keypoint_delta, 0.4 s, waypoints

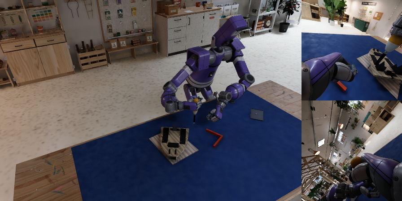R 306 811 1236, 82 -5 57, 57 -4 -82, 0, tips 36 63 103, 20 35 70, 5 34 69, -9 32 64. L 365 995 1239, -73 69 1, -12 -14 98, 0, tips 35 -65 102, 21 -42 64, 5 -40 64, -10 -38 58. Base. Camera 1104, -3 54 84, 100 5 0

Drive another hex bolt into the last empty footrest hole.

R501498500499502501499502501t498502499i502508486m500510491r499509490 L500500500t500499500i500500501m500500500r500500501 B499448500
